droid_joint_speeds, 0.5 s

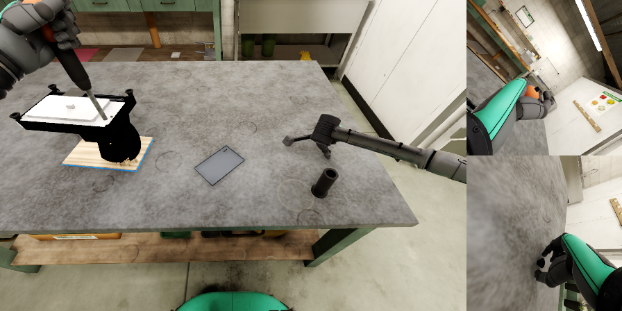R joints 70 47 -86 86 25 -73 55, 585 -334 17, -9 -47 -88, 98 -18 -1, 21, tips 15 22 124, 15 72 125, 6 44 74, -9 40 66, -21 39 59. L joints 13 40 15 128 66 -34 79, 524 233 441, 45 -88 11, -88 -46 -11, 0, tips 36 -64 103, 20 -37 69, 6 -35 69, -9 -33 63, -22 -32 59. Torso joints 243. Base. Camera 137 -1 531, 64 -1 -77, -1 -100 0

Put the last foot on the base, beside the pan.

[-0.05, 0.38, 0.29, 0.24, 0.48, 0.43, -0.04, 0.79, 0.000, 0.000, 0.000, 0.000, 0.000, 0.000, 0.000, 0.000, 0.000, 0.000, 0.000, 0.000, 0.000, 0.000, 0.000, 0.00, 0.00, 0.00, 0.00, 0.00, 0.00, 0.00, 1.00, 0.000, 0.000, 0.000, 0.000, 0.000, 0.000, 0.000, 0.000, 0.000, 0.000, 0.000, 0.000, 0.000, 0.000, 0.000, 0.000, 0.000, 0.000, 0.000]
